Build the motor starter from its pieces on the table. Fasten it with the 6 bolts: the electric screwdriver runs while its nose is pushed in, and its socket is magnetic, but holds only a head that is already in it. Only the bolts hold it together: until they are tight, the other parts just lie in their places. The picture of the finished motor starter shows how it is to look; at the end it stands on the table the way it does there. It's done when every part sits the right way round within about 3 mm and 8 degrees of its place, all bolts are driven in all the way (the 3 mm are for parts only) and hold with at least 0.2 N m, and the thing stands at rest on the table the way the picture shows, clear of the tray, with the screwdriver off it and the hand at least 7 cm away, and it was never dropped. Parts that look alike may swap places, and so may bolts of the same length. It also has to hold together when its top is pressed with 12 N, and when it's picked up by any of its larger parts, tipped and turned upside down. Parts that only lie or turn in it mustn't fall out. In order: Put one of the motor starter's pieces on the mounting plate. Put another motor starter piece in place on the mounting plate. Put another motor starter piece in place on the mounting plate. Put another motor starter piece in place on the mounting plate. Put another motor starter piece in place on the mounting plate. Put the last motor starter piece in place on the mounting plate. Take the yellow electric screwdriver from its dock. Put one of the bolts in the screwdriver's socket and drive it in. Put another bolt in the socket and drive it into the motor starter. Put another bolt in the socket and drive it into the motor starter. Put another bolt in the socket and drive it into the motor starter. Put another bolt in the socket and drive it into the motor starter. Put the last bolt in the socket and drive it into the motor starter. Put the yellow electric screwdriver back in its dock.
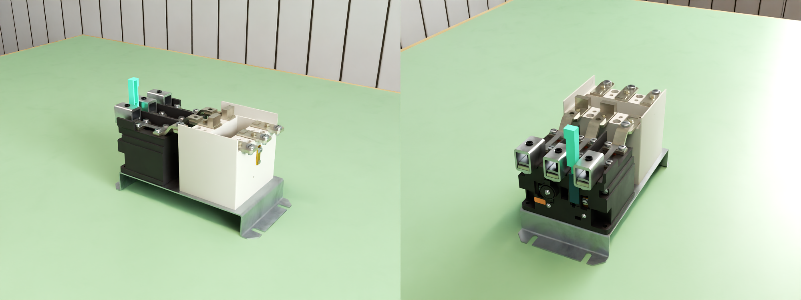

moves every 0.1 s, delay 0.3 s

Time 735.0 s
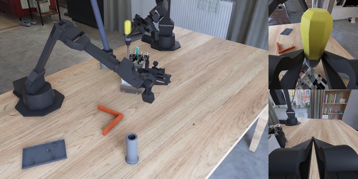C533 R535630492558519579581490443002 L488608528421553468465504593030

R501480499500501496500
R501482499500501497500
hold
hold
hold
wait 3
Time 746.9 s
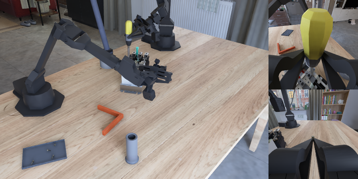C533 R536629492559518579581492442002 L489607528420550466463503593030

L544462457497481500500
L548466454497479500500
L552466453497478500500
L554465455496478500500
L556466456496477500500
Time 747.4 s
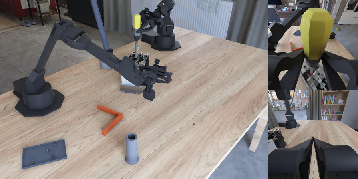C533 R536629492559518579581492442002 L502597515429551451445503583030

L554469459496478499500
L550472464496479499500
L541481471496483499500
L531490480496487500500
L518489490495492500500
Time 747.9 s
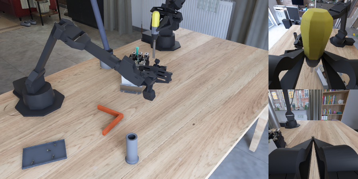C533 R536629492559518579581492442002 L522590499447552433423504564030

L508477501493496501500
L501473506493498501500
L499471508
hold
hold
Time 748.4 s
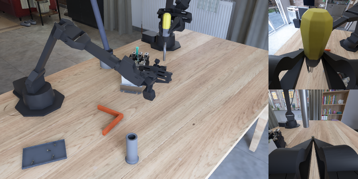C533 R536629492559518579581492442002 L530592494455552427417505555030

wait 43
L500467508
L505474506
L509479505
L512481504
L510481503
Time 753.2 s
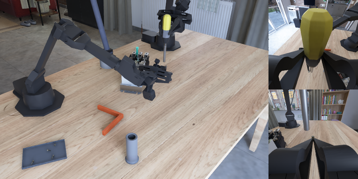C533 R536629492559518579581492442002 L530592494455552427416505555030

L505480504
L500480504
L498480503
L497479503
hold
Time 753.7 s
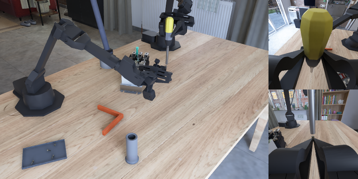C533 R536629492559518579581492442002 L533595493455551427417506555030

hold
hold
hold
hold
hold
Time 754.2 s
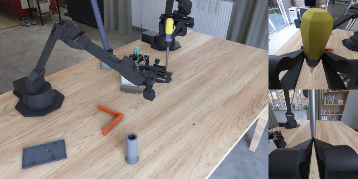C533 R536629492559518579581492442002 L533596493455550426416506554030

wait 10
L498479504
L497480503
L496482503
L495483502
L495484502
L495486502
L496487502
hold
hold
hold
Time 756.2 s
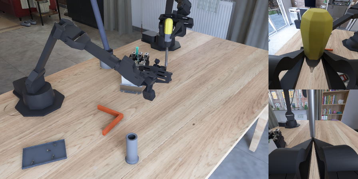C533 R536629492559518579581491442002 L532596493456550425416506554030

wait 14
L498487503
L500489504
L501492505
L501494505
L501496505
L502498504
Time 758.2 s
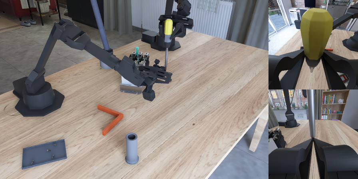C533 R536630492559519579581491442002 L532597493455549425416507554030

L502496504
L502497504
L502496503
L502493503
L501491503
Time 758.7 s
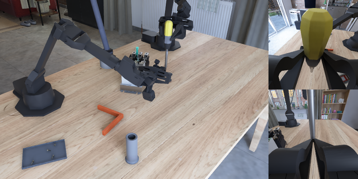C533 R535630492559520579581491442002 L532599493455548425416507554030

L500489503
hold
hold
hold
R501486500500500497500 L500485502497500501500
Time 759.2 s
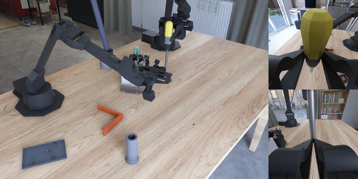C533 R535630491559520578581491442000 L532599493455548425416506554030

hold
R501486500 L499485502
hold
hold
hold
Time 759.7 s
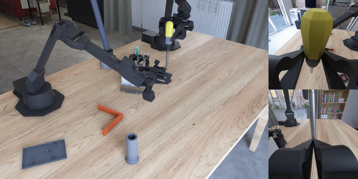C533 R535630491559520578581491442000 L532599493455548425416507554030

hold
hold
hold
hold
hold
hold
hold
hold
hold
hold
hold
hold
hold
hold
hold
hold
L499485502
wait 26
R501485500500500497514
R501485500500500497509
hold
hold
R501485500500500497510 L499483502
L498477501496500500500
L498472500
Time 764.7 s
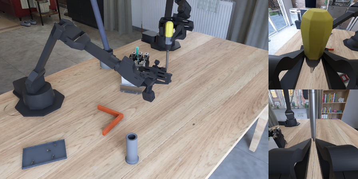C533 R535630491559520578581491442008 L532599493455548425416507554030

L497467499
L497466499
L498469500496500501500
L499473500
hold
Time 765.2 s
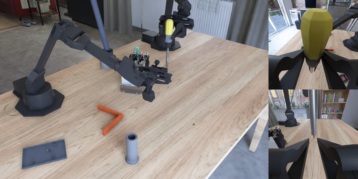C533 R535630491559520578581491442018 L532596493456548424416507554030

hold
hold
hold
hold
hold
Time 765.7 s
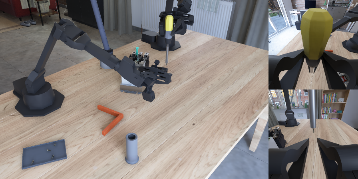C533 R535630491559520579581491442018 L532593493456548424416507554030

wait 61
L499483502
R496481497496499494500 L495474510495502501500
R491477493492498491500 L490464519494504500500
R480479484484495487500 L480461529494509500500
R469481475477493484500 L470458538494513500500
R458486467471490482500 L460458545494517501500
R452491461468488481500 L454464548495519501500
R448494459467486481500 L450470550496521501500
